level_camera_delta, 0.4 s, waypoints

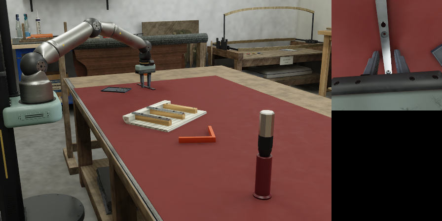R -125 483 2231, 0 100 0, -84 -1 -55, 32. Base. Camera 496, 0 28 96, 100 2 0

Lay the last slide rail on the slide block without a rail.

R500496500500500500468
